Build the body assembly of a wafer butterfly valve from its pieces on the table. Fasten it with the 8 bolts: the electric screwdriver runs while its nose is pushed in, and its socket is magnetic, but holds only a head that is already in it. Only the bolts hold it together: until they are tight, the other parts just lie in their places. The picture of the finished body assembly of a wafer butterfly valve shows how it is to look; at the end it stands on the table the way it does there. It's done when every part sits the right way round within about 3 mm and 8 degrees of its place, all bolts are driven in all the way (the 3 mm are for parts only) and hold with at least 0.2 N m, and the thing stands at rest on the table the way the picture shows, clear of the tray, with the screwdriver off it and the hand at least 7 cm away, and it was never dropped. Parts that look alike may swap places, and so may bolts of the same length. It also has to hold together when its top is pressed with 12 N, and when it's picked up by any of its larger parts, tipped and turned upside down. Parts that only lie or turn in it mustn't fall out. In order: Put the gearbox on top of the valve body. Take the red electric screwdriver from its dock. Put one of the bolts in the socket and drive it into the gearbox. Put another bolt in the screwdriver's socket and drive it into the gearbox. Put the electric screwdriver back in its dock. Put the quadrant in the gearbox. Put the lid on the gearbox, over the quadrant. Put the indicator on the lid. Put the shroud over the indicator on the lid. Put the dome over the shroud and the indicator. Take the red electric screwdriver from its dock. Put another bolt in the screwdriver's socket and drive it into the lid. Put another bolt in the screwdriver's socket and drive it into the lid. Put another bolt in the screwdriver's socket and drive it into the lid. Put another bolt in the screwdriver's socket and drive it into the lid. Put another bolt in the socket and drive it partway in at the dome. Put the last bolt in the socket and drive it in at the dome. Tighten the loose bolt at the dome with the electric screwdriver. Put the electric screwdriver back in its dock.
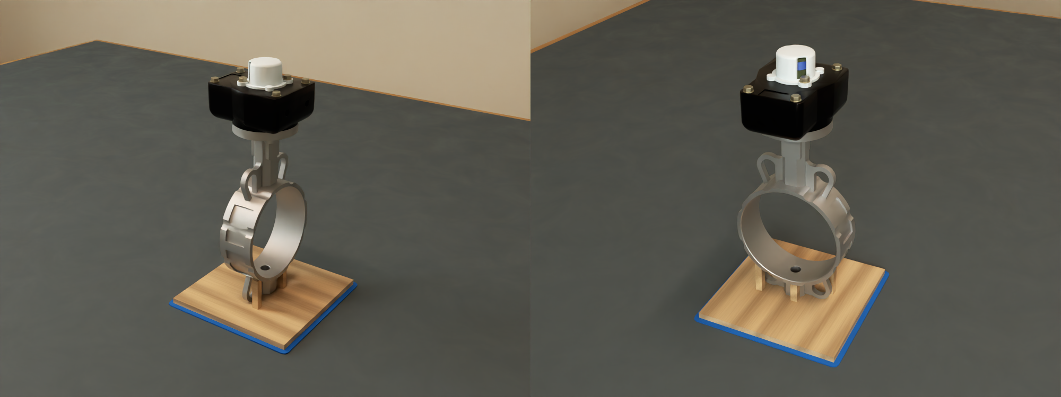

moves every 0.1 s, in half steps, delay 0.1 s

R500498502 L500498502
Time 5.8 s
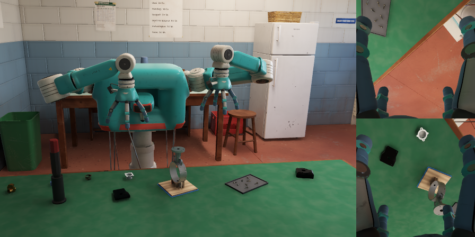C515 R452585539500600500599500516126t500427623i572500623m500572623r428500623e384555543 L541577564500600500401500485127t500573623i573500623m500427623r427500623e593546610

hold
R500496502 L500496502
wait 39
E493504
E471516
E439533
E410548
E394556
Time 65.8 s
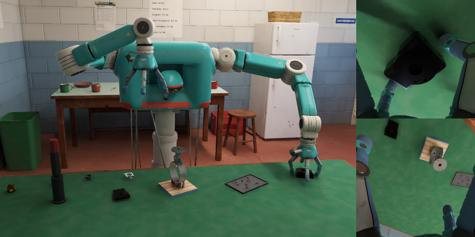C515 R470554527500600500600500503126t500427623i597500608m500572623r403500608e405529537 L633645560500600500403500525081t500547623i596500609m500453623r405500609e630547617

hold
hold
hold
hold
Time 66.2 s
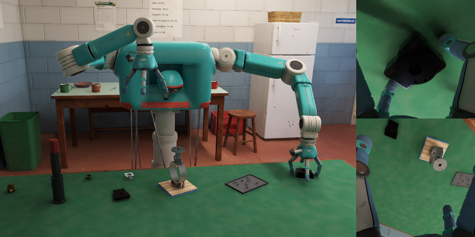C515 R470554527500600500600500503126t500427623i597500608m500572623r403500608e405529537 L633645560500600500403501525081t500547623i596500609m500453623r405500609e630547617

hold
hold
hold
hold
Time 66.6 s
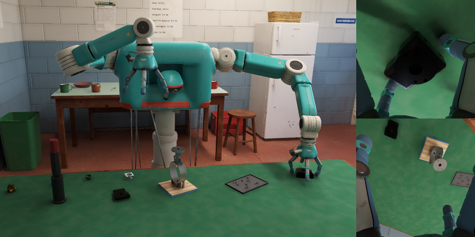C515 R470554527500600500600500503126t500427623i597500608m500572623r403500608e405529537 L633645560500600500403501525081t500547623i596500609m500453623r405500609e630547617

hold
hold
hold
hold
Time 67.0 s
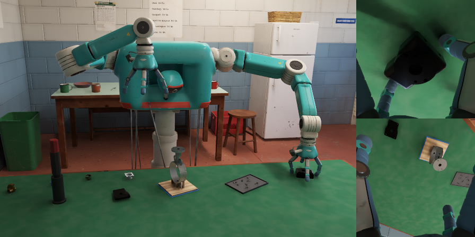C515 R470554527500600500600500503126t500427623i597500608m500572623r403500608e405529537 L633645560500600500403501525081t500547623i596500609m500453623r405500609e630547617

hold
hold
hold
hold
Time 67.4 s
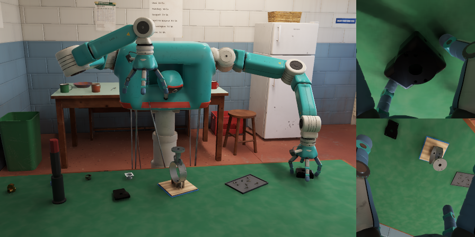C515 R470554527500600500600500503126t500427623i597500608m500572623r403500608e405529537 L633645560500600500403501525081t500547623i596500609m500453623r405500609e630547617

hold
hold
hold
hold
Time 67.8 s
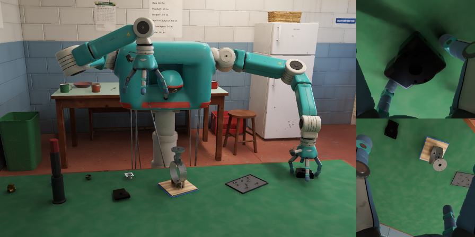C515 R470554527500600500600500503126t500427623i597500608m500572623r403500608e405529537 L633645560500600500403501525081t500547623i596500609m500453623r405500609e630547617

hold
hold
hold
L500498500
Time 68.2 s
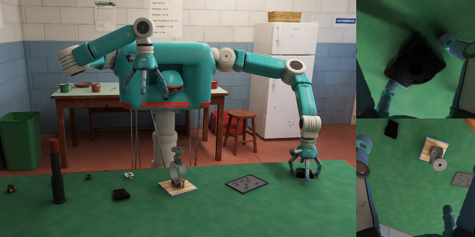C515 R470554527500600500600500503126t500427623i597500608m500572623r403500608e405529537 L633645560500600500403501525081t500547623i596500609m500453623r405500609e630547617

L501498496
L502496494t500492500m500507500
Lt500488500m500512500
Lt500488500
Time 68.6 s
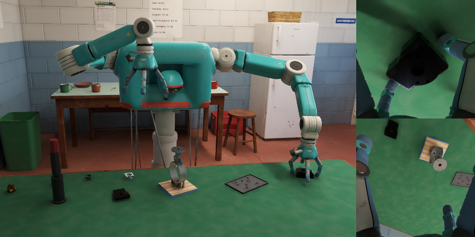C515 R470554527500600500600500503126t500427623i597500608m500572623r403500608e405529537 L633645559500600500403501525080t500546623i596500609m500453623r405500609e630547616

Lt500498499m500504499
Lt500496499i496500503m500507499r501500501
Li495500504r504500503
Lt500494499i495500504m500508499r505500504
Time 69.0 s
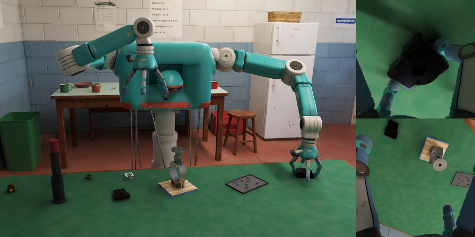C515 R470554527500600500600500503126t500427623i597500608m500572623r403500608e405529537 L633645559500600500403501525066t500539623i596500609m500460623r405500609e630547616

Lt500493499i495500504m500508499r505500504
Li495500504r505500504
Lt500494499i495500504r505500504
Li494500504
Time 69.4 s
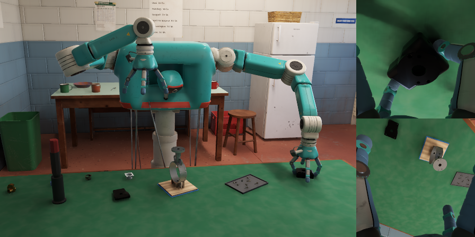C515 R470554527500600500600500503126t500427623i597500608m500572623r403500608e405529537 L633645559500600500403500525064t500538623i590500614m500461623r410500614e630547616

Li495500503r501500501
hold
Li497500502
Li497500502
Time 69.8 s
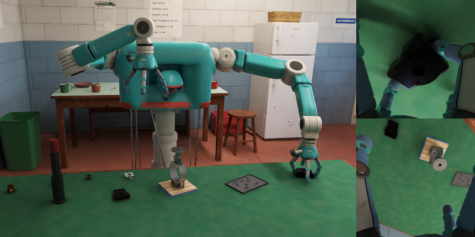C515 R470554527500600500600500503126t500427623i597500608m500572623r403500608e405529537 L633645559500600500403500525064t500538623i584500618m500461623r413500616e630547616

hold
hold
hold
hold
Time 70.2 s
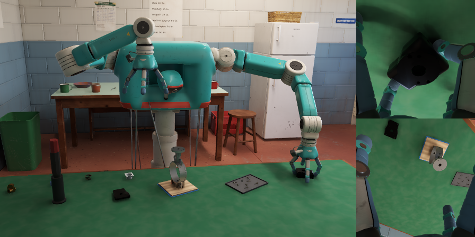C515 R470554527500600500600500503126t500427623i597500608m500572623r403500608e405529537 L633645559500600500403501525064t500538623i581500619m500461623r413500616e630547616

hold
hold
hold
hold
hold
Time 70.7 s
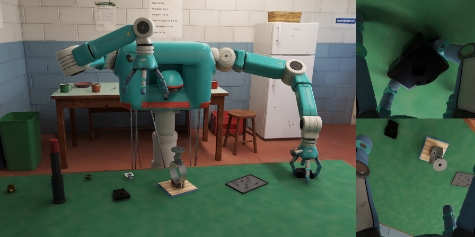C515 R470554527500600500600500503126t500427623i597500608m500572623r403500608e405529537 L633645559500600500403501525064t500538623i581500619m500461623r413500616e630547616

hold
hold
hold
hold
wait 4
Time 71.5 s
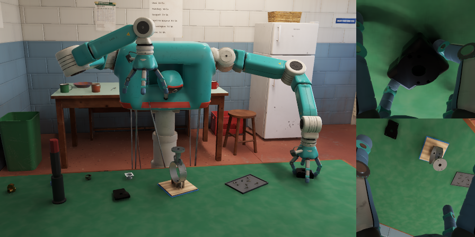C515 R470554527500600500600500503126t500427623i597500608m500572623r403500608e405529537 L633645559500600500403501525064t500538623i581500619m500461623r413500616e630547616

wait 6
Lm500509498
hold
hold
hold
hold
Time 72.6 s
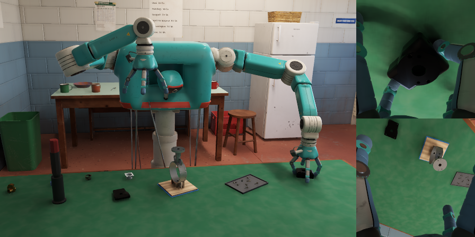C515 R470554527500600500600500503126t500427623i597500608m500572623r403500608e405529537 L633645559500600500403500525064t500538623i581500619m500461623r413500616e630547616

hold
hold
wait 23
R501504508496498495500t500508500m500493500 L499488502m500508499
R503520519491496484500t500512500m500488500e468510504 L498468503
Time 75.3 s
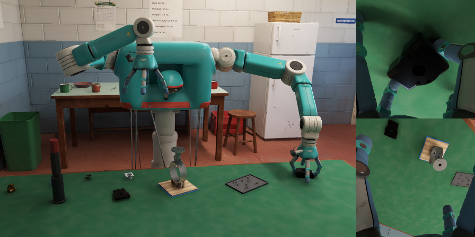C515 R470554527500600500600500503126t500427623i597500608m500572623r403500608e405529537 L633645559500600500403500525064t500538623i581500619m500461623r413500616e630547616

R504534532488494475500t500512500m500489500e447510509 L490448503500500503500e507460505
R505542542486492471500t500509499m500490499e439512514 L473438500505498506500
R508542545485490470500t500507500m500489500 L451438493512494511500
R511546544486490468500t500505500m500489500 L425458492522492518500
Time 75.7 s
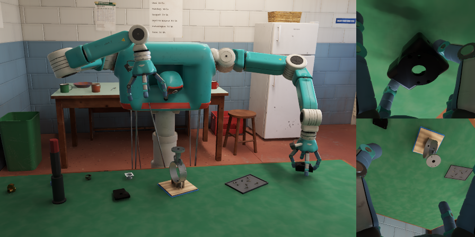C515 R472562534518598490598483509104t500442623i597500608m500559623r403500608e393534539 L629635559498600503403497524064t500538623i581500620m500461623r413500616e631540617

R512542542486490468500t500505500m500488500 L410466488527490521500
R510542541486490468500t500506500m500489500e461574524 L399474490527488524500
R515542542483490469500t500507500m500490500 L401476492527488524500
R518542540483490469500t500508500m500495500 L404480491528490522500
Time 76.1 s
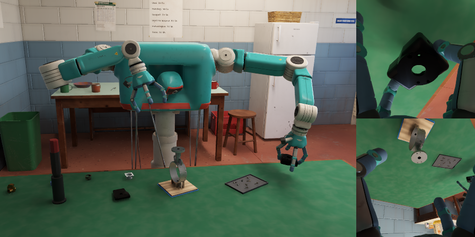C515 R475571541539591483592464518087t500447623i597500608m500547623r403500608e386545543 L612629558483597518403481515064t500538623i581500620m500461623r413500616e630543611

R519544535486490468500t500508500m500496500 L406482491528490522500
R520548531486490468500t500508500 L404482491527488524500
R522548528483490469500t500500499i499500501m500493499r501500501 L403482493526488523500
R529546525483490469500t500504499i497500503m500488498r503500503 L405482492526488523500
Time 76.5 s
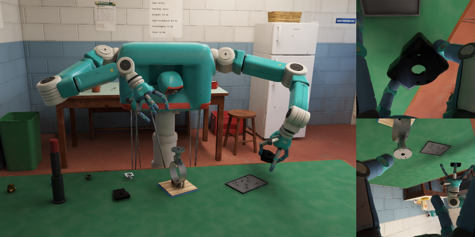C515 R480582549563574477577445531070t500458623i597500608m500541623r403500608e378565553 L588625556463585537408461499064t500538623i581500620m500461623r413500616e625552599

R531544522486492468500t500502500i499500500m500501500r501500500e485588567 L406480491527490524500
R533544519486492468500 L405480489527490524500
R537544516484490467500i501500499r499500499 L400480493528488522500
R541542511483490469500m500503500 L399480495527488521500
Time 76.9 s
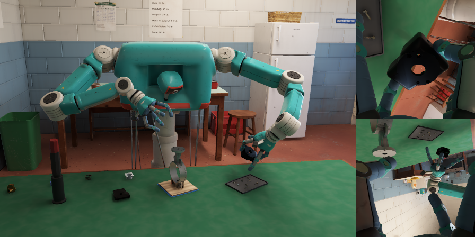C515 R488592553580555474560433543066t500460623i593500611m500539623r407500611e375583568 L567621554446569549417447483064t500538623i581500620m500461623r413500616e618560591

R543542508483492469500i502500498r498500498 L401480494526488523500
R544546507483492469500i503500497r497500497 L405482492527488524500
R545548509484490467500i503500497r497500497 L407482493527488524500
R543546508486490468500 L409480497526490523500
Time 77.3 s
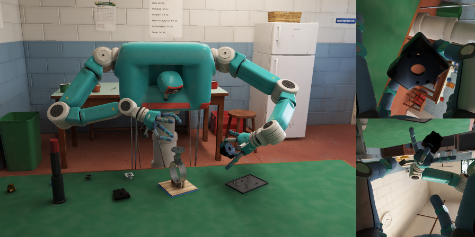C515 R497600555590534474543427554067t500460623i593500611m500540623r407500611e377592577 L548618553434551555427441466064t500538623i581500620m500461623r413500616e611566586

R547540506486492471500 L418480499522490520500e462530481
R557530503489494478500 L435484496519492515500
R560520498492496487500 L456488496512494511500
R553510493496498495500 L481492499
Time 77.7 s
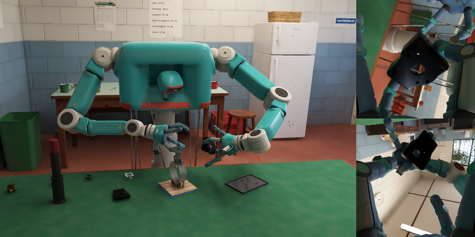C515 R507609556597512478524426563067t500460623i593500611m500540623r407500611e385600584 L531614552424530557439438451064t500538623i581500620m500461623r413500616e603573581

R539502493
R519498497 L500496500500500500500
L499496502
hold
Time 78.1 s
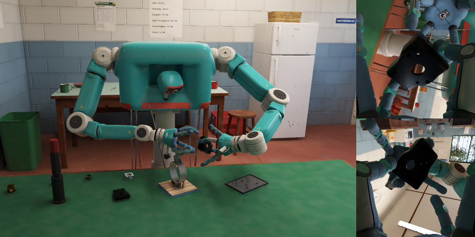C515 R516611555597509479521427564067t500460623i593500611m500540623r407500611e394602582 L528614551422527557441438449064t500538623i581500620m500461623r413500616e602574581

hold
hold
hold
hold
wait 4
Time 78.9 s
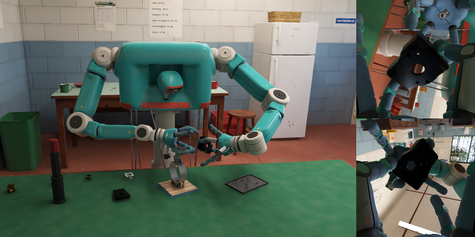C515 R516611555597510479521426564067t500460623i593500611m500540623r407500611e394602582 L528614551422527557441438449064t500538623i581500620m500461623r413500616e602574581

hold
hold
hold
hold
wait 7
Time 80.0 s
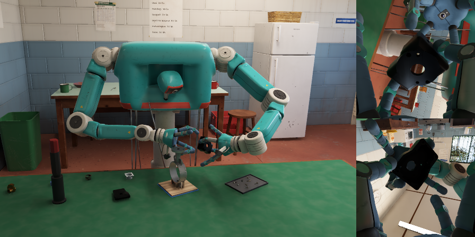C515 R516611555597510479521426564067t500460623i593500611m500540623r407500611e394602582 L528614551422527557441438449064t500538623i581500620m500461623r413500616e602574581

hold
hold
hold
hold
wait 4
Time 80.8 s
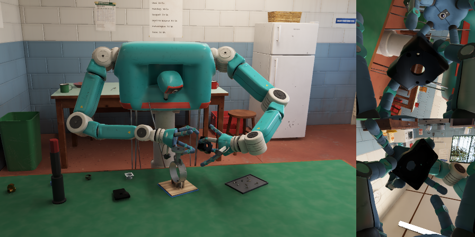C515 R516611555597510479521426564067t500460623i593500611m500540623r407500611e394602582 L528614551422527557441438449064t500538623i581500620m500461623r413500616e602574581

hold
hold
hold
hold
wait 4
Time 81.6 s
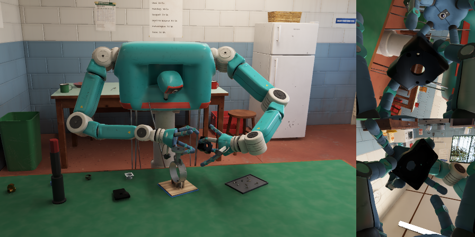C515 R516611555597510479521426564067t500460623i593500611m500540623r407500611e394602582 L528614551422527557441438449064t500538623i581500620m500461623r413500616e602574581

hold
hold
hold
hold
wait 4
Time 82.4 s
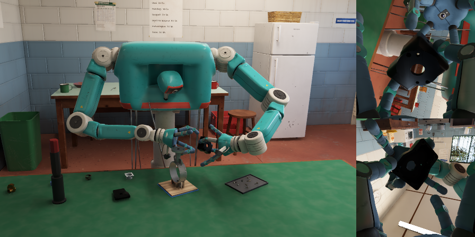C515 R516611555597510479521426564067t500460623i593500611m500540623r407500611e394602582 L528614551422527557441438449064t500538623i581500620m500461623r413500616e602574581

hold
hold
hold
hold
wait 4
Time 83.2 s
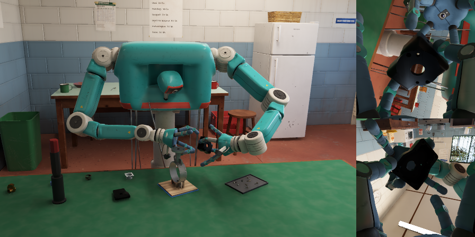C515 R516611555597510479521426564067t500460623i593500611m500540623r407500611e394602582 L528614551422527557441438449064t500538623i581500620m500461623r413500616e602574581

hold
hold
R502498501502502501500
R508500499507508505500
R515502496510512507500
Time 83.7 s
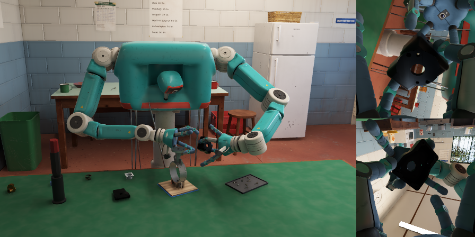C515 R516611554597511477523426563067t500460623i593500611m500540623r407500611e394602582 L528614551422527557441438449064t500538623i581500620m500461623r413500616e602574581

R519500494
R522500493
R522502493
R521502498
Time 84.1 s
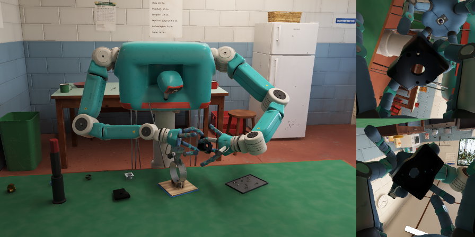C515 R521612553595514474527424559067t500460623i593500611m500540623r407500611e400605584 L528614551422527557441438449064t500538623i581500620m500461623r413500616e602574581

R521500498499500502500
R518498498
hold
R502498501
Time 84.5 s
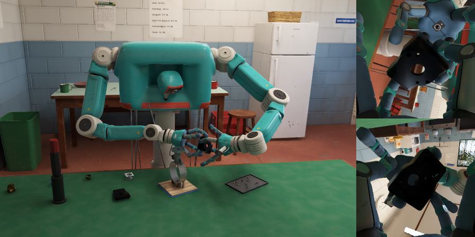C515 R525613552595514474528425560067t500460623i593500611m500540623r407500611e403605584 L528614551422527557441438449064t500538623i581500620m500461623r413500616e602574581

hold
hold
hold
hold
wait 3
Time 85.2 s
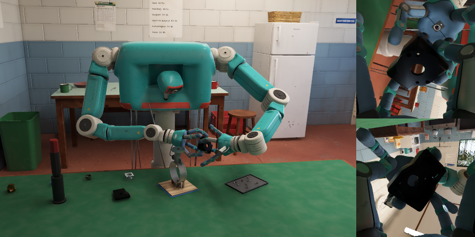C515 R525613552595514473528425560067t500460623i593500611m500540623r407500611e403605584 L528614551422527557441438449064t500538623i581500620m500461623r413500616e602574581

hold
hold
hold
hold
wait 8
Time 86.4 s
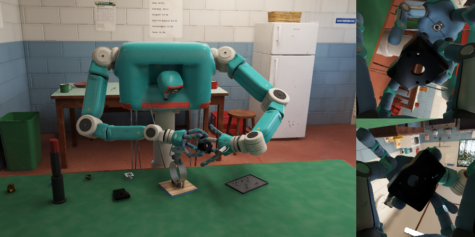C515 R525613552595514473528425560067t500460623i593500611m500540623r407500611e403605584 L528614551422527557441438449064t500538623i581500620m500461623r413500616e602574581

hold
hold
hold
hold
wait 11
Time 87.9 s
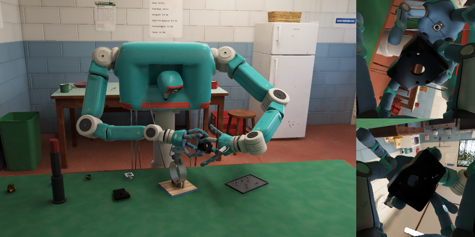C515 R525613552595514473528425560067t500460623i593500611m500540623r407500611e403605584 L528614551422527557441438449064t500538623i581500620m500461623r413500616e602574581

hold
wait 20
R500496500
R501494498t500503500i503500497m500497500r497500497
Rt500512500m500488500
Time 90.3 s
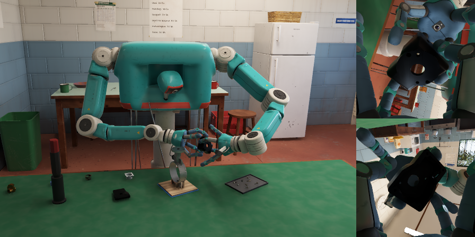C515 R525613552595514474528425560067t500460623i593500611m500540623r407500611e403605584 L528613551422527557441438449064t500538623i581500620m500461623r413500616e602574581

Rt500512500
Rt500503500m500497500
Rt500504498i502500498m500494498r498500498
Rt500505498i499500501m500492498r501500501
Rt500506498i498500502m500491498r502500502
Ri497500502r503500502
Ri497500502r503500502
hold
Ri496500503r504500503
